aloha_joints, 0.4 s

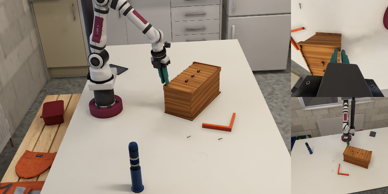R joints 14 7 127 1 48 88, 311 -39 171, 13 13 -98, -82 57 -4, 12. Camera 363 -1603 975, -8 87 -49, 100 5 -8
[0.243, 0.123, 2.221, 0.016, 0.834, 1.542, 0.15]

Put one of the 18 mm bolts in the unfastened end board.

[0.435, 0.126, 2.127, 0.133, 1.011, 1.246, 0.28]
